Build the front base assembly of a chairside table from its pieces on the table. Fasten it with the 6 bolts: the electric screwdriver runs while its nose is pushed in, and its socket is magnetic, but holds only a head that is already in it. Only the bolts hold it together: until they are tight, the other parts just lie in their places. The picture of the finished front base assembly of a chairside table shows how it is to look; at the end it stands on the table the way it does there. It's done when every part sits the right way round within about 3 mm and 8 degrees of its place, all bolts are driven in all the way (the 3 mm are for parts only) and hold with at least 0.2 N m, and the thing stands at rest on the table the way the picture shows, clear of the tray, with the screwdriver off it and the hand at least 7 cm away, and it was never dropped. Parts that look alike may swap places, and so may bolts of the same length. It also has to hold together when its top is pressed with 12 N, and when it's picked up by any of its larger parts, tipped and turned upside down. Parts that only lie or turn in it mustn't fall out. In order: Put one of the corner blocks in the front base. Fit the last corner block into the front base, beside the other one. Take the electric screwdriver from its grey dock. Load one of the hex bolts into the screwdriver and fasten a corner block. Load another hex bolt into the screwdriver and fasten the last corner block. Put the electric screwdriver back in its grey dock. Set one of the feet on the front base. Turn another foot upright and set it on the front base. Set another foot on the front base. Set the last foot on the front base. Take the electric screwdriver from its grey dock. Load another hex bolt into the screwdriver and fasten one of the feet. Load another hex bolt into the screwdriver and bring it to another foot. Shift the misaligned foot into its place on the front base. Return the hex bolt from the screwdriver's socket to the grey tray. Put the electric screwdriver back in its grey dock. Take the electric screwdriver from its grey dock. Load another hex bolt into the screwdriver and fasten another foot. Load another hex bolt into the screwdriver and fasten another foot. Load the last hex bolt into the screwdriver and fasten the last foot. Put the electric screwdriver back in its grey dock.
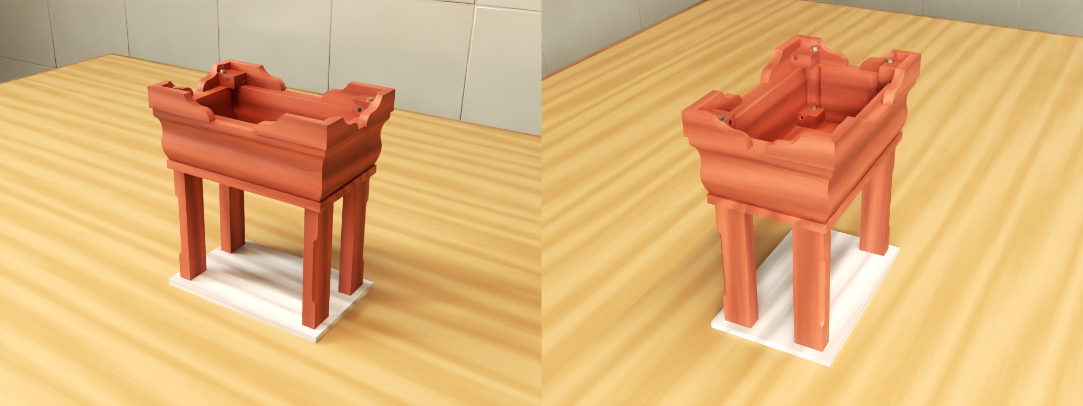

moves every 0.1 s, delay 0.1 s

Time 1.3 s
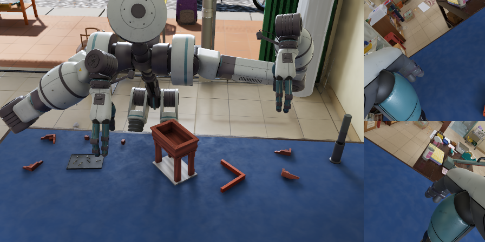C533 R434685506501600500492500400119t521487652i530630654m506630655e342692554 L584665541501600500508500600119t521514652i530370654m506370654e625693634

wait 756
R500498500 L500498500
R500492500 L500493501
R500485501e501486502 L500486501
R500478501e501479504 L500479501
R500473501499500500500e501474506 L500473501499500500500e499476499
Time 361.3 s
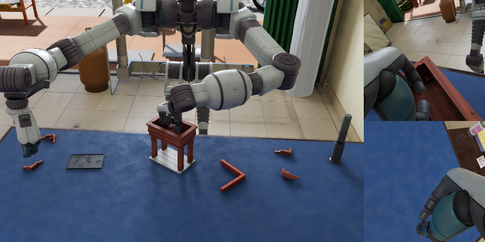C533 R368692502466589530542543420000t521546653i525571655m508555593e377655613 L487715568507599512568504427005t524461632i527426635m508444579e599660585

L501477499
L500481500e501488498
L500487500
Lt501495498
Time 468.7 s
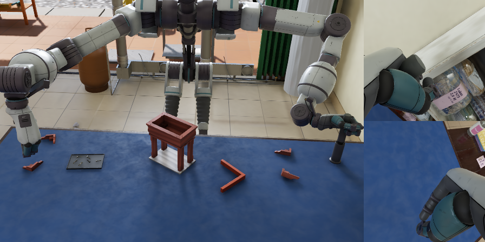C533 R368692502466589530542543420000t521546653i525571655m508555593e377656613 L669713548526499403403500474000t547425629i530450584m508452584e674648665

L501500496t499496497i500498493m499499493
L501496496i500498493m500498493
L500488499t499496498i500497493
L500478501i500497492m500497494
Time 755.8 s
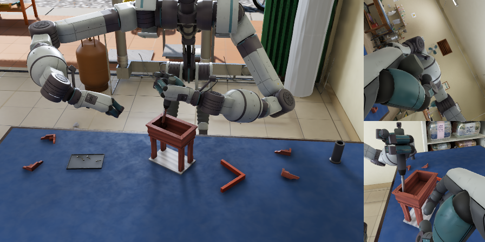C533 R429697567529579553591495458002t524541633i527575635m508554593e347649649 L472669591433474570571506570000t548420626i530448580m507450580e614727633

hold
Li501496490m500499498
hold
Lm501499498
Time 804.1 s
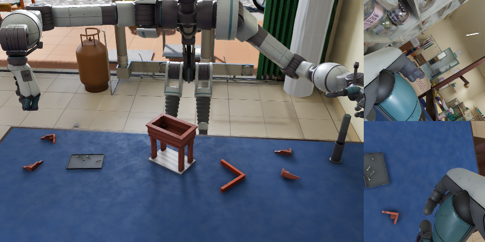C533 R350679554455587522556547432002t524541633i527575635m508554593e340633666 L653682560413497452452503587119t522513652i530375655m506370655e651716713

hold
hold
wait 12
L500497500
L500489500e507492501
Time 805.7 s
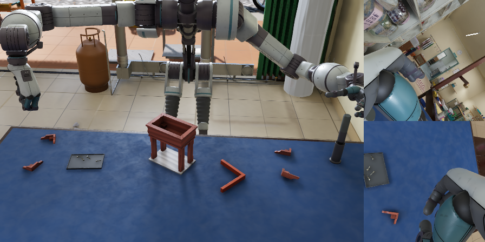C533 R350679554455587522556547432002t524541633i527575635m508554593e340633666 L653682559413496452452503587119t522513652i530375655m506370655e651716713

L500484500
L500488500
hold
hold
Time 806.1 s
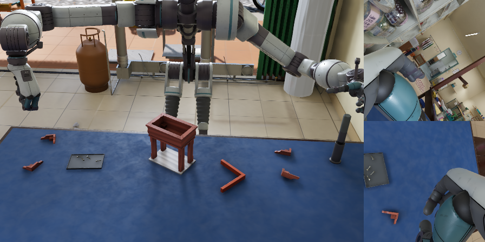C533 R350679554455587522556547432002t524541633i527575635m508554593e340633666 L653677559413497452452503587119t522513652i530375655m506370655e653713713

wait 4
L499500499
L498500498500501500500
L496500497
L495501496500501499500
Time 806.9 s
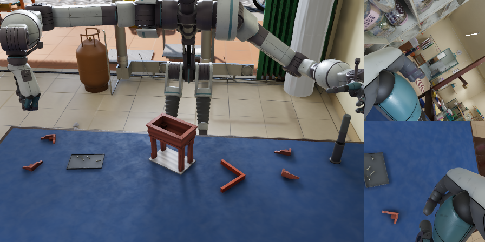C533 R350679554455587522556547432002t524541633i527575635m508554593e340633666 L653677559412497452452503588119t522513652i530375655m506370655e653713712

L493501495500501499500
L491500494500502499500
L489500492499503500500
L488500490499503500500
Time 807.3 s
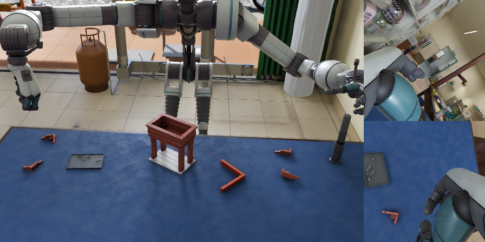C533 R350679554455587522556547432002t524541633i527575635m508554593e340633666 L649677557411498454454503589119t522513652i530375655m506370655e653713710

L486501489499503499500
L484500489500503499500
L482500488500503499500e499503487
L480500487499504498500
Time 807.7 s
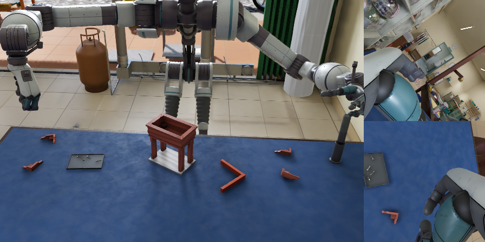C533 R350679554455586522556547432002t524541633i527575635m508554593e340633666 L643678553409498458458504591119t522513652i530375655m506370655e653714705

L478500486499504498500
L477499485499504498500
L475498485499505498500
L474498485499505498500
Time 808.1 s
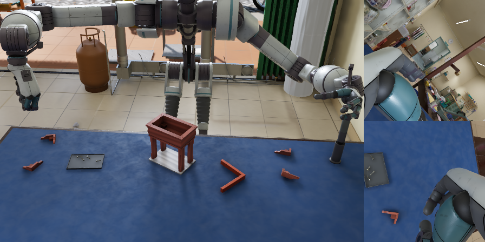C533 R350679554455586522556547432002t524541633i527575635m508554593e340633666 L634677547407500464464507593119t522513652i530375655m506370655e653715697

L472498484499505497500e499501479
L470497484499506497500
L469496484498506497500
L469496484498506496500
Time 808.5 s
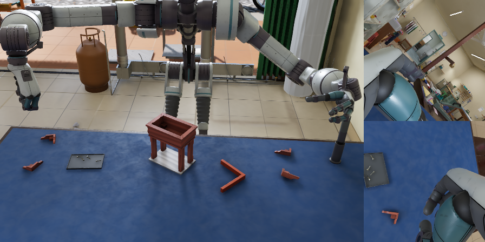C533 R350679554455586522556547432002t524541633i527575635m508554593e340633666 L622677541404503472472510596119t522513652i530375655m506370655e653715688

L467495484498506496500
L466494485499506495500
L465495485499506495500
L465493486498507495500
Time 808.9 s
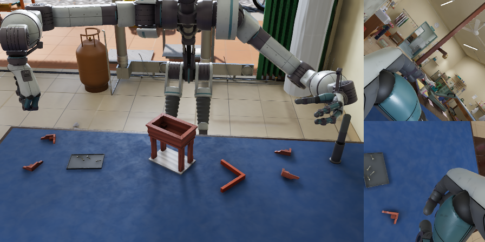C533 R350679554455586522556547432002t524541633i527575635m508554593e340633666 L608675536402508480482514597119t522513652i530375655m506370655e653713678

L464493487498507495500
L464493487497507494500
L464493488497506493500e501489475
L464493489497506493500
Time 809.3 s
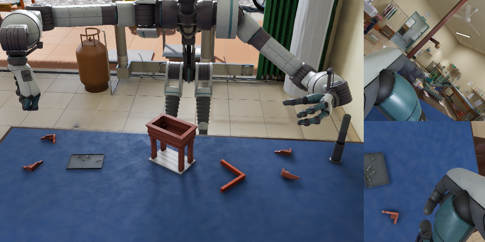C533 R350679554455586522556547432002t524541633i527575635m508554593e340633666 L594673531402515490493518598119t522513652i530375655m506370655e652710667

L465493490498506493500e503485475
L465494491498507492500
L467493491497507492500e502483475
L467493492497506492500
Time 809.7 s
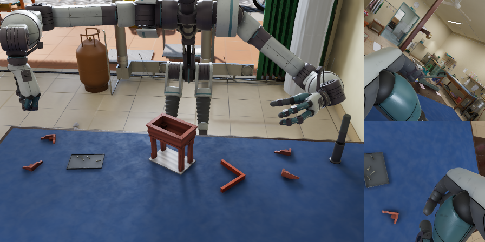C533 R350679554455586522556547432002t524541633i527575635m508554593e340633666 L579670527403525499505522598119t522513652i530375655m506370655e652705656

L469493493497506491500e502481477
L470494495497506491500e503480478
L472494495497506491500e503478479
L473495495497505490500e502479479
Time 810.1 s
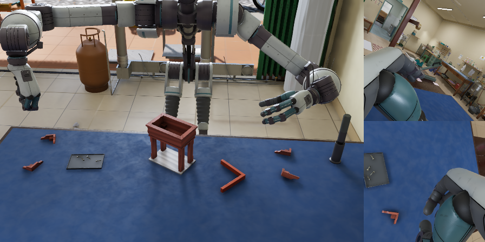C533 R350679554455586522556547432002t524541633i527575635m508554593e340633666 L566668525407537507516525596119t522513652i530375655m506370655e653697647

L475495496496505490500e502478480
L477497497496505490500e502477482
L480496497497505490500e502476483
L482497497497504489500e502475484
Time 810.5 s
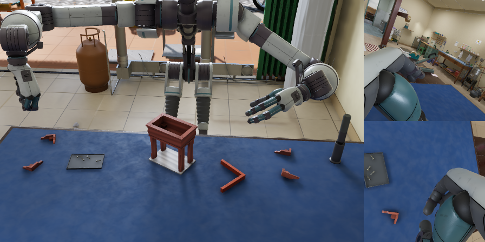C533 R350679554455586522556547432002t524541633i527575635m508554593e340633666 L556667524414550511527526592119t522513652i530375655m506370655e653688639

L484499498496504489500e502476485
L486498498496504490500e502475487
L489499498497503489500e503475488
L492498498497503489500e503474489
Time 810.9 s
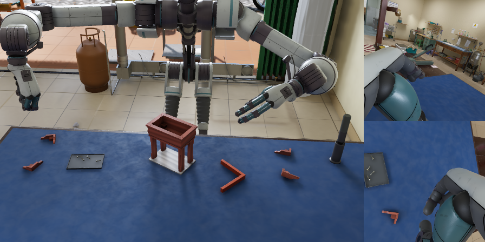C533 R350679554455586522556547432002t524541633i527575635m508554593e340633666 L551667523423562514537526589119t522513652i530375655m506370655e653678633

L494500498497503489500e503474490
L497499497496503489500e503473492
L499500498497502489500e503474493
L501500498497502489500e503475495
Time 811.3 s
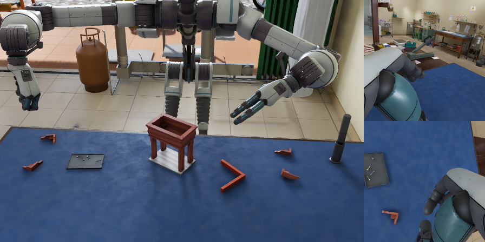C533 R350679554455586522556547432002t524541633i527575635m508554593e340633666 L549668522434574514544524586119t522513652i530375655m506370655e654667629

L503500498497502489500e503475496
L505500497497501490500e503475497
L507500498497501490500e504476499
L509500498497501490500e504476500
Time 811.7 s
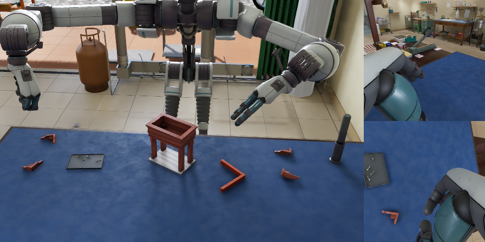C533 R350679554455586522556547432002t524541633i527575635m508554593e340633666 L551669521446583512549520585119t522513652i530375655m506370655e656657627

L512500498497500490500e503477500
L513500498498500490500e503478501
L514500498498500490500e503478501
L515499498498500491500e503479502
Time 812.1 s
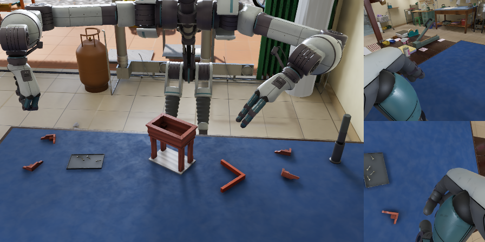C533 R350679554455587522556547432002t524541633i527575635m508554593e340633666 L556669520458590509553516584119t522513652i530375655m506370655e657648628

L516499498498500491500e503480504
L517498498498499492500e503480504
L517499499498499492500e503482505
Re500502500 L518500499499499492500e503484505
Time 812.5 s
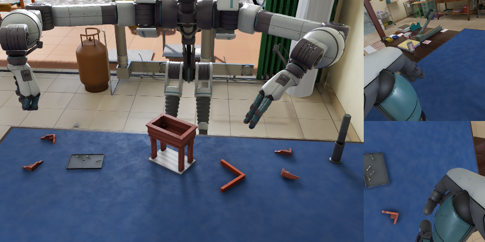C533 R350680554455587522556547432002t524541633i527575635m508554593e340633666 L564669519469595506554512584119t522513652i530375655m506370655e658641630

L518497498498499492500e503483505
L519501499499499492500e503486505
L518498499499499493500e503486506
L518496500499499494500e503485506
